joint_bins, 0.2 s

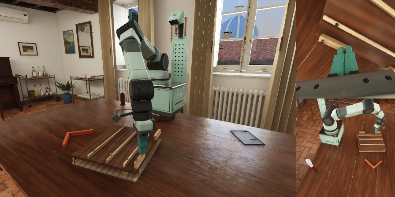R joints -7 64 31 82 -41 45 -90, 508 215 79, 0 1 -100, -61 -79 0, 6. Camera 928 534 406, -80 -55 -24, -57 82 -1

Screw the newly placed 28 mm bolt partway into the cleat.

120 123 114 128 146 122 186 0
